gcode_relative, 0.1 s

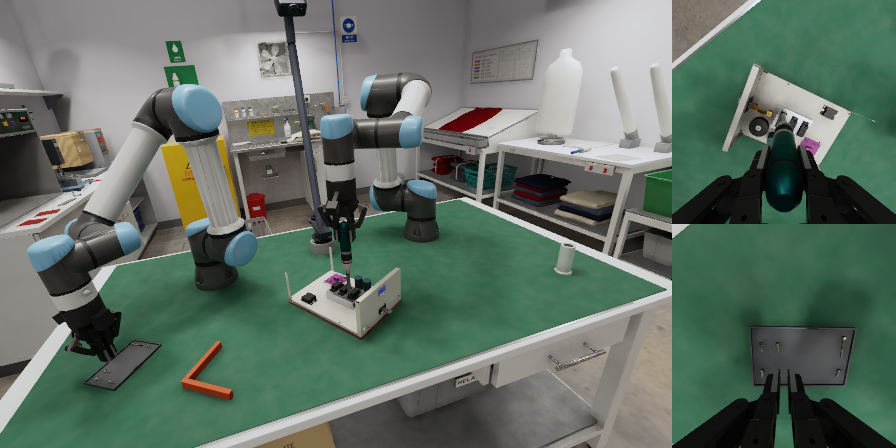R 421 -649 830, -1 4 -100, -85 52 3, 8. L 422 -28 1012, 1 -1 -100, -55 -84 0, 30. Camera 1167 -251 1360, -89 24 -38, 29 95 -8

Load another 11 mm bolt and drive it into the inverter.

T1 G91 G1 X0.0 Y-2.3 Z-6.8 A0.0 B-0.1 C1.0 S9.0
T2 G91 G1 X0.0 Y0.0 Z0.0 A0.0 B0.0 C0.0 S19.9
